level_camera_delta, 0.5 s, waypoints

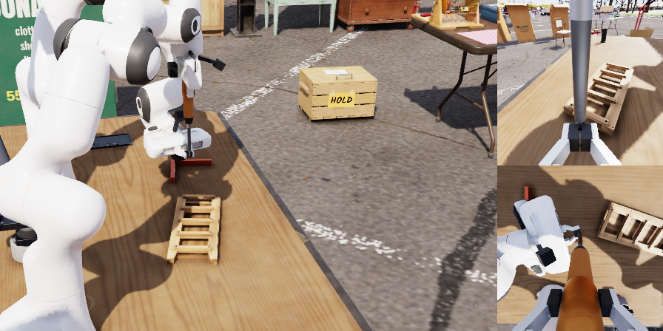R -157 615 1767, 1 100 1, 30 0 -95, 34. L -161 818 1778, 51 13 -85, -86 0 -52, 1. Camera 940, 1 43 90, 100 -2 0

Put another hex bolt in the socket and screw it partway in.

R501502500500486500466 L500499500500500500499
